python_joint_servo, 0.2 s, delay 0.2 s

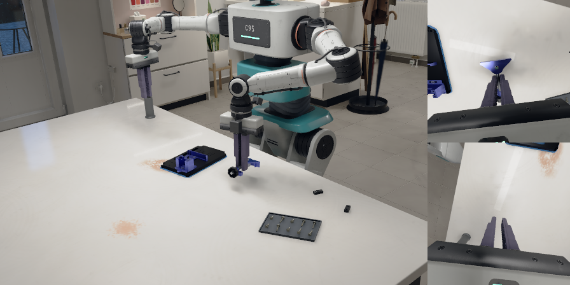R joints 88 67 -83 110 -89 95 -59, 420 -330 178, 0 0 -100, 98 20 0, 15. L joints 82 57 -99 115 -104 77 -99, 415 253 60, 6 2 -100, -35 94 0, 9. Torso joints 349. Base. Camera 1251 1300 703, -53 -76 -38, -80 59 -6
right.servo_j([1.534, 1.177, -1.450, 1.927, -1.553, 1.660, -1.026])
right.gripper.move(0.015)
left.servo_j([1.431, 0.992, -1.722, 2.004, -1.816, 1.350, -1.732])
left.gripper.move(0.009)
torso.move(0.349)
base.move(0.000, 0.000, 0.000)

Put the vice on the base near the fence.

right.servo_j([1.541, 1.177, -1.445, 1.926, -1.546, 1.668, -1.026])
left.servo_j([1.437, 0.899, -1.685, 2.024, -1.789, 1.409, -1.192])
left.gripper.move(0.000)
torso.move(0.345)
